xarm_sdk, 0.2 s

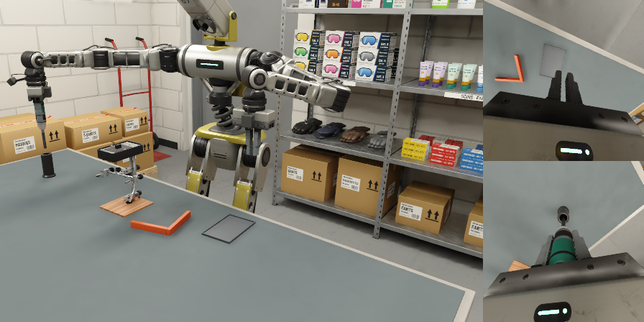R 452 -520 230, 0 -1 -100, -72 -70 1, 34. L 399 330 233, 0 1 -100, 0 100 1, 10. Base. Camera 1419 835 595, -83 -44 -33, -48 88 2
right.set_servo_cartesian([451.5, -520.0, 229.6, 179.5, -0.4, -45.7])
right.set_gripper_position(263)
left.set_servo_cartesian([399.2, 329.7, 232.6, 179.7, -0.1, 180.0])
left.set_gripper_position(75)
base.move(0.0, 0.0, 0.0)

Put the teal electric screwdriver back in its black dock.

right.set_servo_cartesian([450.9, -518.8, 225.6, 179.5, -0.4, -45.7])
right.set_gripper_position(0)
left.set_servo_cartesian([399.1, 329.8, 232.6, 179.7, -0.1, 180.0])
left.set_gripper_position(76)
